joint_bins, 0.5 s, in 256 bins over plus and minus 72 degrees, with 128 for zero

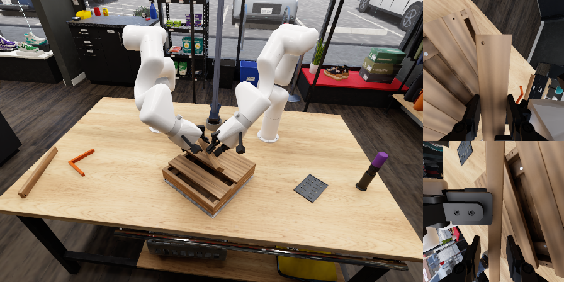R joints 43 10 -23 114 50 75 -32, 442 -17 222, -35 61 -71, 35 -61 -71, 37. L joints 40 -9 -7 141 69 19 2, 476 44 222, 35 -61 -71, 36 -61 70, 37. Camera 1147 87 807, -78 -7 -63, -11 99 3

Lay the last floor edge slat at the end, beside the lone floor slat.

125 127 126 125 125 133 129 115 128 129 129 128 127 126 130 0
